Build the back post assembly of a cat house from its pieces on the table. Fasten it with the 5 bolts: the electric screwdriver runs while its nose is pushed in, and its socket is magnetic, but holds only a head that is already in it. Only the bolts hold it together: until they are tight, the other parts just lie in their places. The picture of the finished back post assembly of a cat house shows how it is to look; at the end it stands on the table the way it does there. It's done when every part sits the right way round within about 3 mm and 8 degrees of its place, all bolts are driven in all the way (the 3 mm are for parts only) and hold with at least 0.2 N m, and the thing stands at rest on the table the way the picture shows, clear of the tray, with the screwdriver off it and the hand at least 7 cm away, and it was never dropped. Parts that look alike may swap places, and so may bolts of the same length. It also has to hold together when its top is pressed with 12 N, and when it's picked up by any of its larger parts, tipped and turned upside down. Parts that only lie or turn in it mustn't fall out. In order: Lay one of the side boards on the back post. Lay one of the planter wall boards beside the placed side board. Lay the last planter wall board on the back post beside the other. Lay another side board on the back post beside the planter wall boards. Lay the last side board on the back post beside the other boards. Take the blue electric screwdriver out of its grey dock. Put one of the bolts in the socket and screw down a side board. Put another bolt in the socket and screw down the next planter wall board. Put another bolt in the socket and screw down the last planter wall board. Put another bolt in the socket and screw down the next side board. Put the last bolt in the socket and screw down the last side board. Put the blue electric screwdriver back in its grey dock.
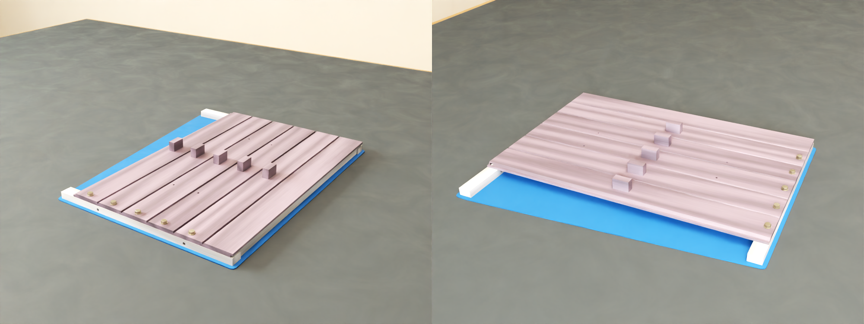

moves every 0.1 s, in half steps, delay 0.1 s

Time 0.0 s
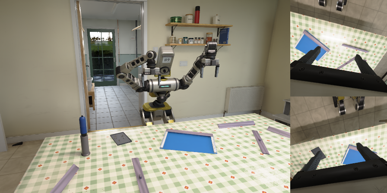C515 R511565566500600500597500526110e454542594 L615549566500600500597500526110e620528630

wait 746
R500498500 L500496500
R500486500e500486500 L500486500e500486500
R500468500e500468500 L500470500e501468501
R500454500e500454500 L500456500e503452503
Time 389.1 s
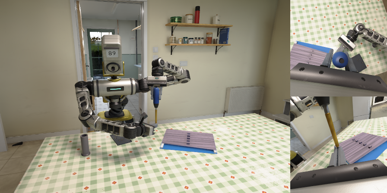C515 R516609492564517575576501435001e418595486 L515568488490587451402501520034e569547562

L496498502500528500500
L497498500500528500500
L497498500500528500500
L497498503499526499500
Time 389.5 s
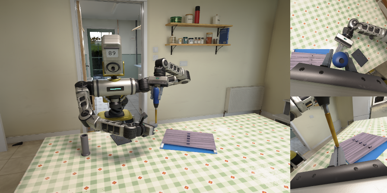C515 R516609492564517575576501435001e418595486 L514568489480587454409501541034e570548563

L497498503499526499500
L497498503499528499500
L497498503500528500500
L497498503500528500500
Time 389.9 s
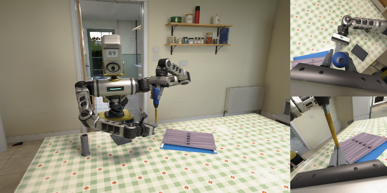C515 R516609492564517575576501435001e418595486 L513568489471587460420501560034e570550563

L497498503500528500500
L497500503500528500500
L497498503499528499500
L497498503500528500500
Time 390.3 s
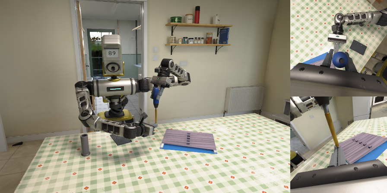C515 R516609492564517575576501435001e418595486 L513569490464587466433501574034e570551563

L499498504500528500500
L499498504499528501500
L499498504500528500500e498496493
L499498501500518500500
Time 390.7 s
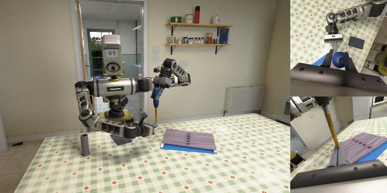C515 R516609492564517575576501435001e418595486 L513568491456587475452501588034e570552560

L499500501500504500500
L500502500500496500500
hold
hold
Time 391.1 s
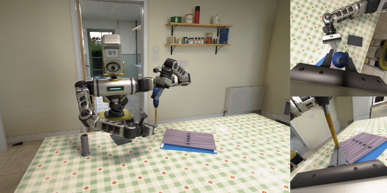C515 R516610492564517575576501435001e418595487 L512569491456587477456501590034e570551560

hold
hold
hold
hold
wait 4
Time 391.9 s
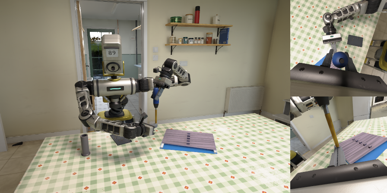C515 R516609492564517575576501435001e418595487 L513569491456587477455501589034e570551560

hold
L500498500
hold
hold
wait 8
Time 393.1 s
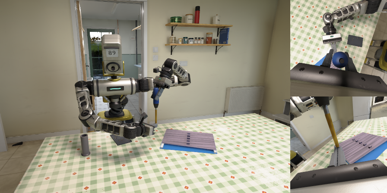C515 R516609492564517575576501435001e418595487 L513569491456587477455501589034e570551560

hold
hold
hold
hold
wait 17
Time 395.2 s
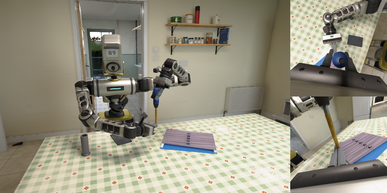C515 R516609492564517575576501435001e418595487 L513569491456587477455501589033e570551560

hold
hold
hold
hold
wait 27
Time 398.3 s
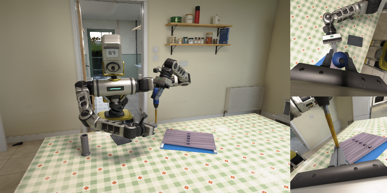C515 R516609492564517575576501435001e418595487 L513569491456587477455501589033e570551560

hold
hold
hold
hold
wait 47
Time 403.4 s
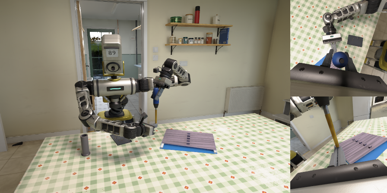C515 R516609492564517575576501435001e418595487 L513569491456587477455501589033e570551560

hold
hold
hold
hold
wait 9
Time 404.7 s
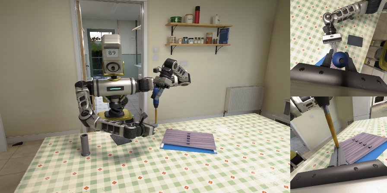C515 R516609492564517575576501435001e418595487 L513569491456587477455501589033e570551560

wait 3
R500502500500500500515
R500502500500500500510
hold
hold
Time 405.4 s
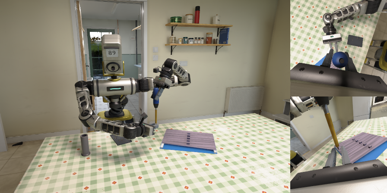C515 R516610492564517575576501435011e418595487 L513569490456587477455501589033e570551560

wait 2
R497498497 L500494500
R490496488 L501484501
R473498482496502504500 L511478502
R447508492486506517500 L541486506500496500500
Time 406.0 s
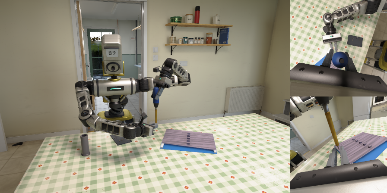C515 R515609491564517575576501435011e418595486 L513567491456587477455501589033e569551560

R427520508477508530500 L568500509500494500500
R414528524467510541500 L585512514500494500500
R409534535463514545500 L591520517500492500500
R405536542462514546500e407418473 L595522516500492500500
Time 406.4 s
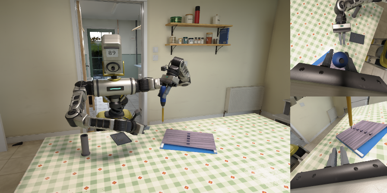C515 R501613492562541567572505430011e399591480 L525567492457587475452501588033e571554566

R402538545462514549500 L598520513500492500500e505516541
R399536545462514552500 L599522514500492500500
R398534547462514552500 L598522516500492500500
R397534545462512552500 L597524517501492499500
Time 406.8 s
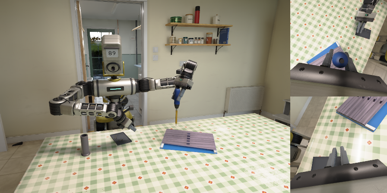C515 R480621501547577543561507421011e383571476 L546572495458586472447501585033e573558575

R397530543460512551500 L597522514500492500500
R398528541460514551500 L595522516500492500500
R406528538463514548500 L598522516500492500500
R431534526473510535500 L598522516501492499500
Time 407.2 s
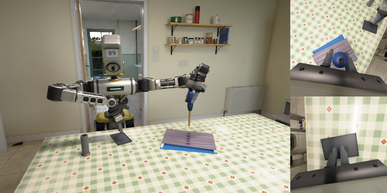C515 R458628511518597514550504413011e385554476 L567577499459586470442501582033e573560579

R459538517484504523500 L597522511501490499500
R480538509 L595520513500490500500
R493530502499500504500 L597522514500492500500
R500518500 L588524514500494500500
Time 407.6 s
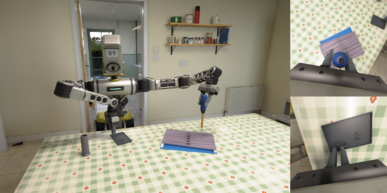C515 R448636515500600500545500411011e394553476 L591583502461586468436500577033e573560575

L575526511500494497500
L551532507
L526536505500498500500
L508534500500498500500
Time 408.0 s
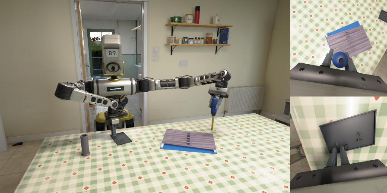C515 R448637515499600500545500411011e394553476 L604589505463586466434501575033e572560570

L503528500
L501514499
hold
L499498499
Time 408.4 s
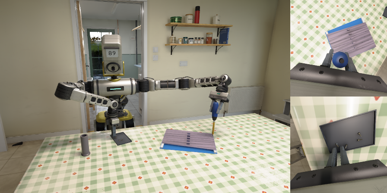C515 R448637515500600500545500411011e394553476 L606595505463586466433501574033e573562570

hold
hold
hold
hold
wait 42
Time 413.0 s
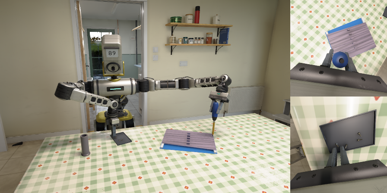C515 R448637515500600500545500411011e394553476 L606595505463586466433501574033e573562570

hold
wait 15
L500500500
L499504499e499494501
L499506499
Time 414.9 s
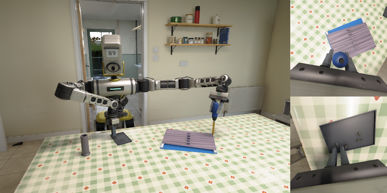C515 R448637515500600500545500411011e394554476 L606595504463586466433501574033e573561570

L500506500
L500504500
L500504500
L500502503
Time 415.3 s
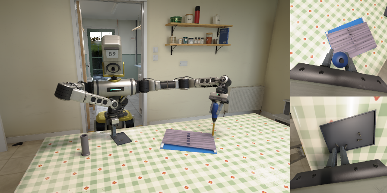C515 R448637515500600500545500411011e394554476 L606597504463586466433501574033e573562570

L499502504
L499502507
L496502507
L499504504
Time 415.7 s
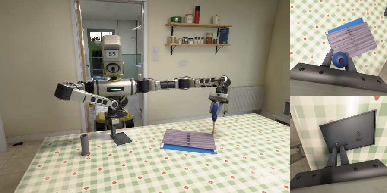C515 R448637515500600500545500411011e394554476 L605597505463586465433501574033e573562572

L501506499
L501502496
hold
hold
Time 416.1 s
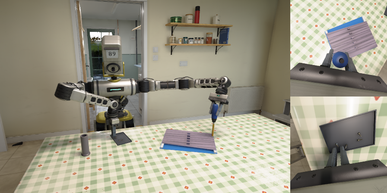C515 R448637515499600500545500411011e394554476 L605598505463586466433500574033e573562571

hold
L500498500
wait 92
R500502500 L500500500
R503508500499500499500 L500504500
R503512500 L499508499
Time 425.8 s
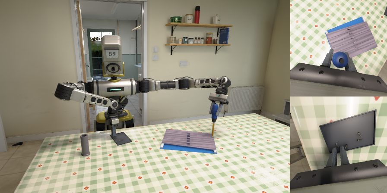C515 R448637515500600500545500411011e394554476 L605598505463586466433500574033e573562571

R501510501 L499508499
R501508501 L499510499
R501506501 L500512500
R500504500
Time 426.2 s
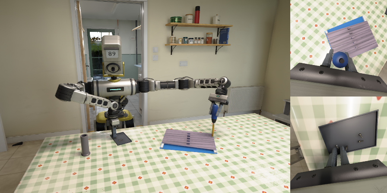C515 R448640515500600499545499411011e395555476 L605599505463587466433501574033e573562572

R500502500500498500500
R500502500500498500488
L501508499
hold
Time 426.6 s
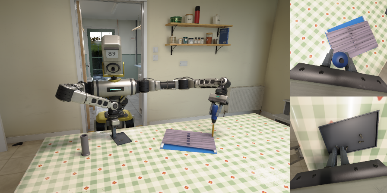C515 R448640515500600499546499411001e395555476 L605599505463587466433501574033e573563572

hold
hold
hold
hold
